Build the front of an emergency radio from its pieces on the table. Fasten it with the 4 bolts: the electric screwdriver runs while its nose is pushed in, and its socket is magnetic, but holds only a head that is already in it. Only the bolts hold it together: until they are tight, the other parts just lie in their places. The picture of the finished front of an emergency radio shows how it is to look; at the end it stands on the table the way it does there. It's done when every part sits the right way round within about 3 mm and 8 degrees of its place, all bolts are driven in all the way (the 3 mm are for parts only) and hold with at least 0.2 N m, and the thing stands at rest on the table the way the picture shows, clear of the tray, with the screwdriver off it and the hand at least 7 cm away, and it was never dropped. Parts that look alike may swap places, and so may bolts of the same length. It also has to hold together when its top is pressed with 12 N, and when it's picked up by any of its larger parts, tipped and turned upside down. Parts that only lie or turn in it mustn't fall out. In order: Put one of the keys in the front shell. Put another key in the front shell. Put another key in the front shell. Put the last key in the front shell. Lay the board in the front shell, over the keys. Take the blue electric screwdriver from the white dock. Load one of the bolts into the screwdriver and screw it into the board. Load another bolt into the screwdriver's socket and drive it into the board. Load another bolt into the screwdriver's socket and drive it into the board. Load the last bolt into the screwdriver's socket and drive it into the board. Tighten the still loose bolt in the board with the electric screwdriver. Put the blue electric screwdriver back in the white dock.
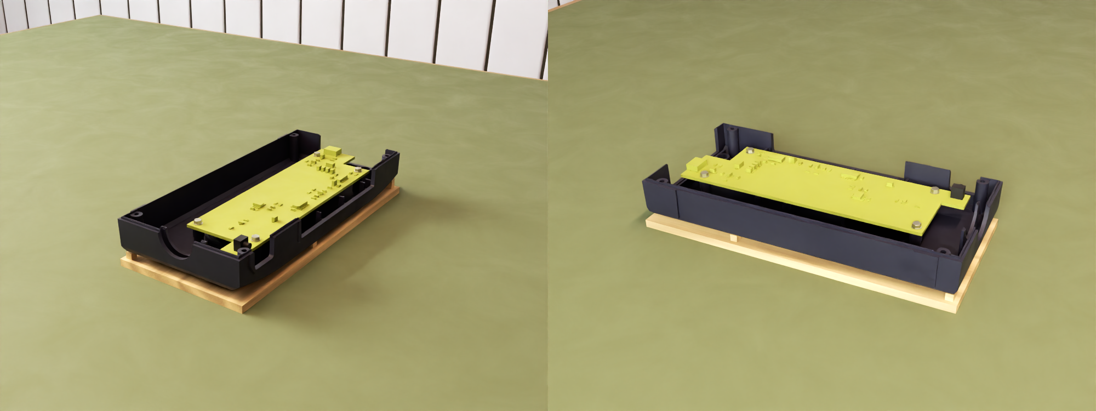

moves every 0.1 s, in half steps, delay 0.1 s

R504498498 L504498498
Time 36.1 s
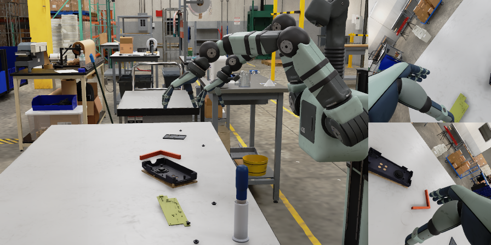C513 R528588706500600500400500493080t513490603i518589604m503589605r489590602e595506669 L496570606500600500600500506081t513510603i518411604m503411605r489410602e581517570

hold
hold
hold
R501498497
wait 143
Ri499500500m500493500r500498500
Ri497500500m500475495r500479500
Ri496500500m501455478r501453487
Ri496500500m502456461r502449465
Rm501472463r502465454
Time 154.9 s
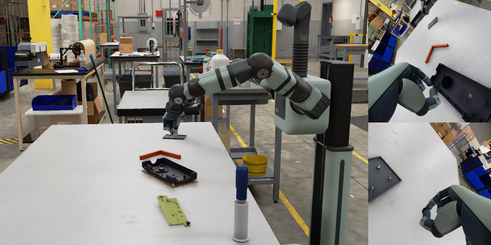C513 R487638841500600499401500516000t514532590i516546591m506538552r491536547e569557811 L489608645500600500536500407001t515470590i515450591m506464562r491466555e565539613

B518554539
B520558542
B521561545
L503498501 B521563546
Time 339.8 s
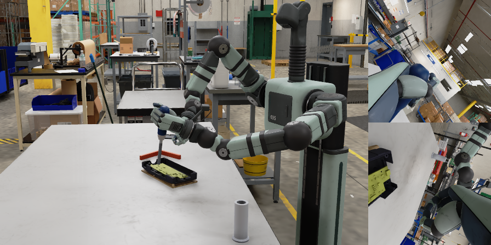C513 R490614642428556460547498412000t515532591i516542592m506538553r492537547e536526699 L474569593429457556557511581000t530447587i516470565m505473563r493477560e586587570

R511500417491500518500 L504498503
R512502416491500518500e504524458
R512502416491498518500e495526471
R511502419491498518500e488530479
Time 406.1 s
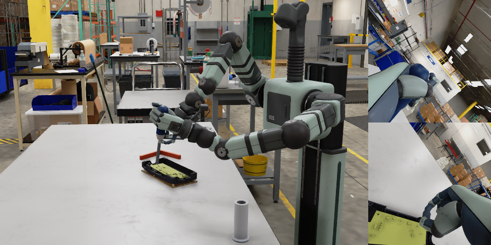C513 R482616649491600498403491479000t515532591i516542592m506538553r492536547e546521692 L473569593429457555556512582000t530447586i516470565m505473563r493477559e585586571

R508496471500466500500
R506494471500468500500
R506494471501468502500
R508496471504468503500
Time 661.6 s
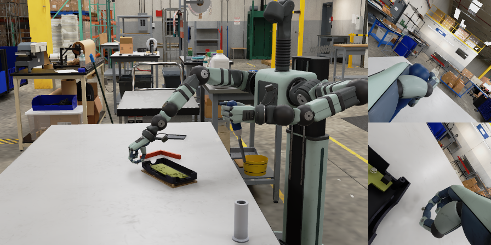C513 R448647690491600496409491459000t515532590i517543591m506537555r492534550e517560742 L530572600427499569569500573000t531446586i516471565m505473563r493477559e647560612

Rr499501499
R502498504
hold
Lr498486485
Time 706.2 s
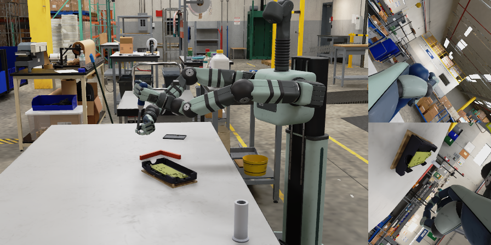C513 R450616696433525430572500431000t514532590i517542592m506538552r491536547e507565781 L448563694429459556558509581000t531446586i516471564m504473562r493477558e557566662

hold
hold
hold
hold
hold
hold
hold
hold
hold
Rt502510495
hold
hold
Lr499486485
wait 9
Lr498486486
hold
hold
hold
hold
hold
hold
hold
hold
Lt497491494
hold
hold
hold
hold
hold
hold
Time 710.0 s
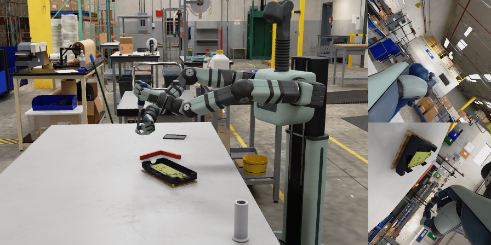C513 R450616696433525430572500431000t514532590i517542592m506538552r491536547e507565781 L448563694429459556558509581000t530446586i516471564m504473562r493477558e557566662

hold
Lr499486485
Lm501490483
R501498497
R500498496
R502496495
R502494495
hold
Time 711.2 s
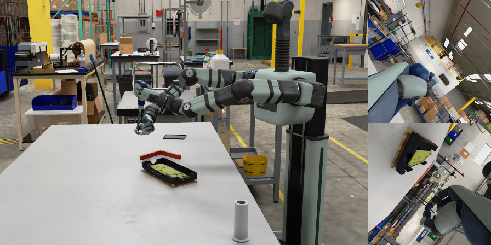C513 R449616695433525430572500431000t514532590i517542592m506538552r491536547e506566780 L448563694429459556558509581000t530446586i516471564m505473562r493477558e557566662

hold
hold
hold
Lr498486486
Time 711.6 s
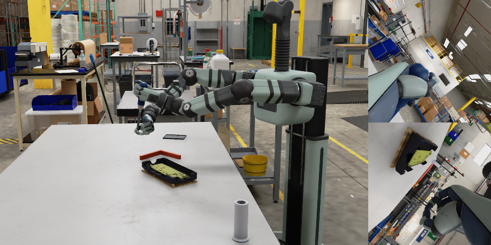C513 R449616695433525430572500431000t515532591i517542592m506538552r491536547e506566780 L448563694429459556558509581000t530446586i516471564m505473562r493477558e557566662

hold
Ri502490492
hold
Lm500491483
hold
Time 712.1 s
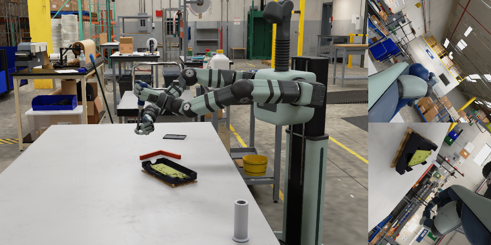C513 R449616695433525430572500431000t515532591i516542592m506538552r491536547e506566780 L448563694429459556558509581000t530446586i516471564m505473562r493477558e557566662

hold
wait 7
Rt501511494
hold
hold
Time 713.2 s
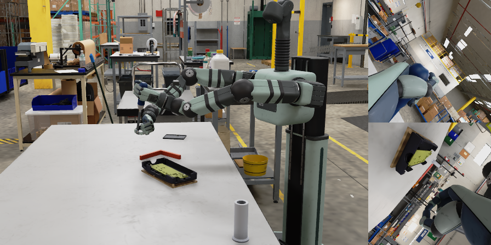C513 R449616695433525430572500431000t515532591i516542592m506538552r491536547e506566780 L448563694429459556558509581000t530446586i516471564m505473562r493477558e557566662

hold
hold
hold
hold
hold
hold
Lr499486486
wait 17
Lr498486485
R503496501 Lt499491494
R503494501
R504492503
R504490503
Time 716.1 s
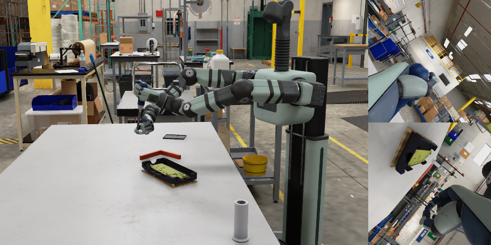C513 R449615695433524430572500431000t515532591i516542592m506538552r491536547e507566781 L448563694429459556558509581000t531446586i516471564m505473562r493477558e557566662

R502488504
R502488504
R503490501
R503492501 Li500493478
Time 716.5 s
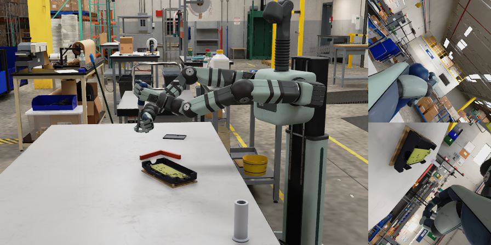C513 R449614696433525430572500431000t515532591i516542592m506538552r491536547e507564781 L448563694429459556558509581000t531446586i516471564m505473562r493477558e557566662

Lt497491494r499486486
hold
hold
hold
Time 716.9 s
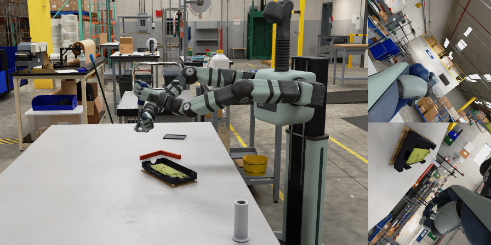C513 R449613696433525430572500431000t515532591i516542592m506538552r491536547e507564781 L448563694429459556558509581000t530446586i516471564m505473562r493477558e557566662

Li501493478
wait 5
Rt500511494
R505496497
R507496496
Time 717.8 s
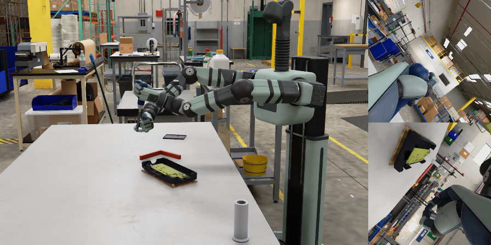C513 R449613696433525430572500431000t515532591i516542592m506538552r491536547e507564781 L448563694429459556558509581000t530446586i516471564m505473562r493477558e557566662

R506496495
R506496495
R506498495i502490493
hold
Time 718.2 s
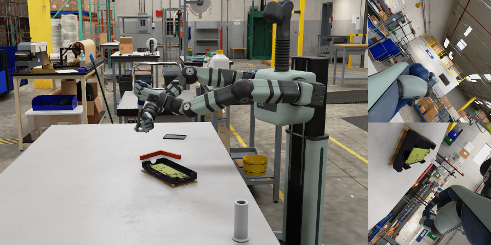C513 R449613695433524430572500431000t515532591i516542591m506538552r491536547e507564781 L448563694429459556558509581000t530446586i516471564m505473562r493476558e557566662

hold
hold
hold
hold
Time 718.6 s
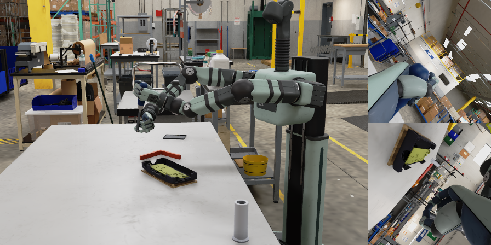C513 R449613695433524430572500431000t515532591i516542591m506538552r491536547e507564781 L448564694429459557558510581000t530446586i516471564m505473562r493476558e557566662

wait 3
Lr498486486
hold
R504496500501498502500
R504496500510498506500t500511493e502492499
R504496500519500511500 Li502493478
R504496500525500515500
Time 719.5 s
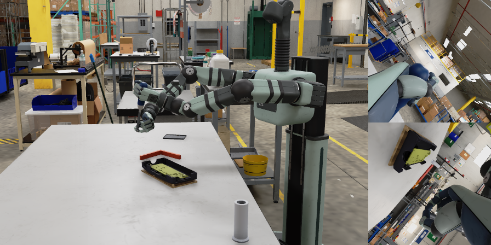C513 R449613695433525430572503431000t515532591i516542591m506538552r491536547e507563781 L448564694429459557558510581000t530446586i516471564m504473562r492476558e557566662

R504496498528500515500 Lm501490483
R504496498532500511500 Li501493478
R503498501532502507500
R504498503521500512500
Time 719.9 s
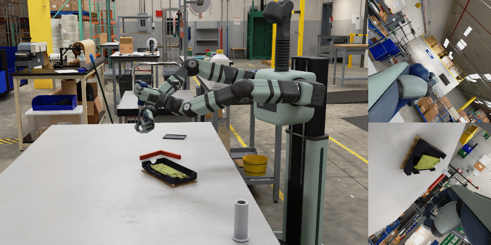C513 R449613695430532436571524434000t515532591i516542592m506538552r491536547e509552777 L449563694428459557558510581000t530446586i517471564m505473562r492476558e557566662

R504498503507498519500
R503500501490498516500
R502500499479498508500
R503498501484498494500
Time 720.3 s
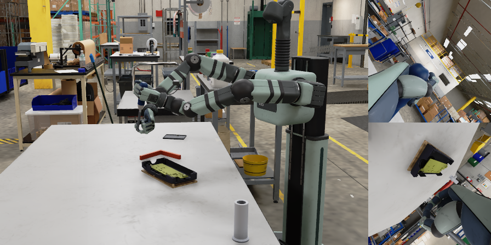C513 R449613695427528438568535436000t515532591i516542592m506538552r491536547e510549775 L449563694429459556558509581000t530446586i517471564m505473562r492476558e557566662

R504496500496500482500 Lr499486485
R504494500501502484500 L505496497
hold
Ri502490493
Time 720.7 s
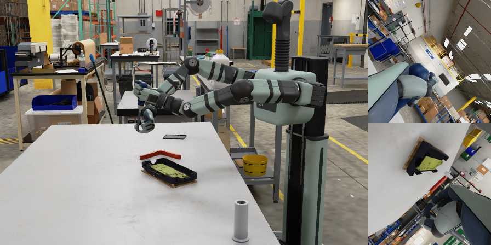C513 R449613696429530436571525434000t514532591i516542592m506538552r491536547e509552777 L448564694429459556558509581000t530446586i517471564m505473562r493477558e557566662

hold
Lm500490483
hold
R505498497
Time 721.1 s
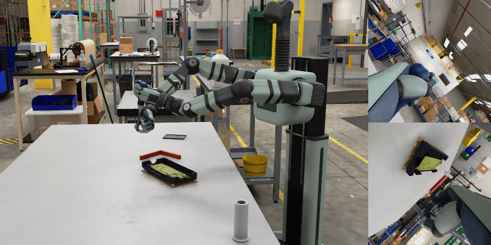C513 R449613696429531436571525434000t514532591i516542592m506538552r491536547e509552777 L448563694429459556558509581000t530446586i517471564m505473562r493477558e557566662

R505500497
Lr498486486
hold
hold
hold
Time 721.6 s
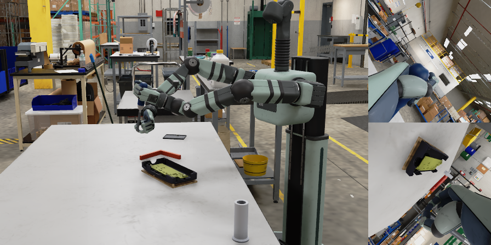C513 R449613695429531436571525434000t514532591i516542592m506538552r491536547e509552777 L448564694428459556558509581000t530446586i517471564m505473562r492477558e557566662

hold
Lr499486486
hold
Li500493478
hold
hold
Li501493478
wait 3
Lt497491495
hold
hold
Ri502491494
Rt500508495i501494496
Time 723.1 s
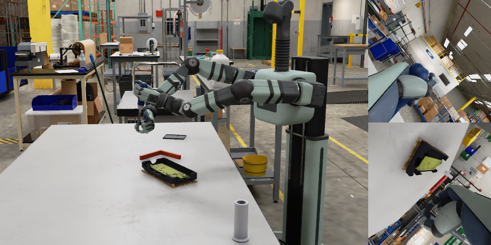C513 R449613695429531436571525434000t514532591i516542592m506538552r491536547e509552777 L448564694429459556558509581000t530446587i516471564m505473562r493477558e557566662

Rt500506496i501495497
Rt500505497i500496498 Lt498491494
Rt501504497i499497498m500499501
R504500500t501504498i500497498m500499502r500499501
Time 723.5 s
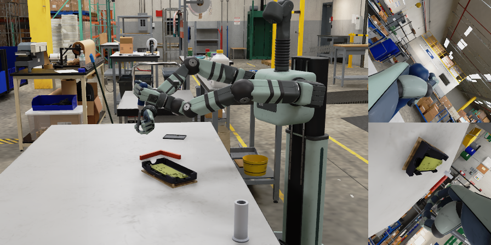C513 R449614695429531436571525434000t513532591i517542592m506538552r491536547e509552777 L448564694428459556558509581000t530446587i516471564m505473562r493477558e557566662

R503502501t501503498r500499502
R503504501i501498498m500500503
R503506501r500499502 Lt498491493
R503510501i500498499m500500503r500499502
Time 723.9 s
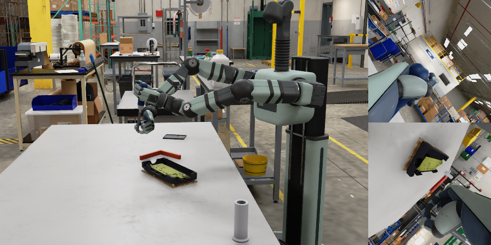C513 R449614696429531436571525434000t513532590i516542592m506537554r491535549e509553777 L448564694428459556558509581000t530446586i516471564m505473562r493477558e557566662

R503510501t501501500i500498499
R503506501t501501500r500500502
Ri500499499m500500501 Lt498491495
hold
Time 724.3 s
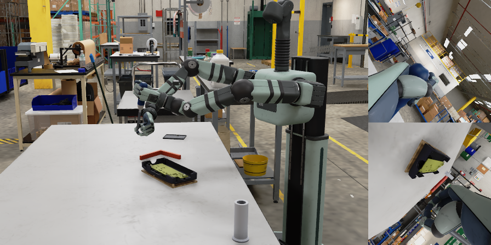C513 R449617696429531436571525434000t514533590i516541591m506537557r491534551e509554777 L448563694428459556558509581000t530445585i516471564m505473562r493477558e557566662

hold
Rm499500501
Lt498491494r498486487
Li502493478
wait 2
Lr499486486
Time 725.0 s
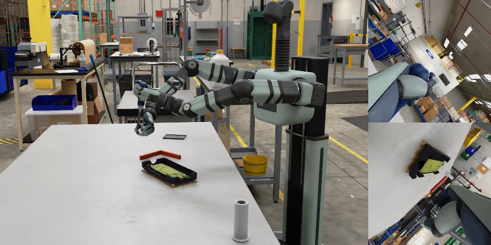C513 R449617696429531436571525434000t514533590i516541591m505537558r491535552e509554777 L448564694429459556558509581000t531446586i517471564m505473562r492476558e557566662

Li501493478
hold
hold
hold
Rr501500501
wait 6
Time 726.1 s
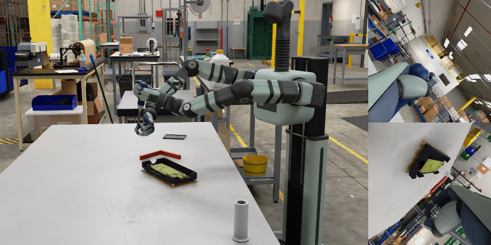C513 R449617696429531436571525434000t514533590i516541591m505537558r492535552e509554777 L448564694429459556558509581000t531446586i517471564m505473562r493476558e557566662

hold
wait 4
Li500493478
hold
hold
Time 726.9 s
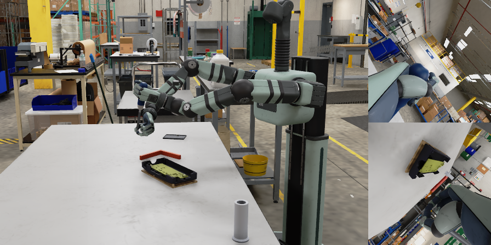C513 R449617696429531436571525434000t514533590i516541591m505537558r492535552e509554777 L448564694429459556558509581000t530446586i516471564m505473562r493476558e557566662

Li501493478
Lm501490484
hold
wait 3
Lr499486485
